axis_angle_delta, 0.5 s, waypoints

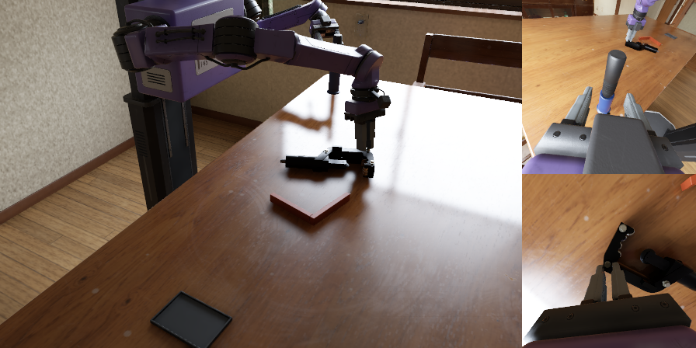R 599 -9 51, 15 -10 -98, -50 -87 1, 15. L 304 462 152, 62 -66 -41, -73 -68 0, 59. Camera 880 -1028 600, -43 73 -53, 87 50 -1

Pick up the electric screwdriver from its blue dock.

right position: 0.0 0.0 0.0; rotation: -0.05 0.91 -0.42 0.1
left position: 5.6 -6.3 -3.4
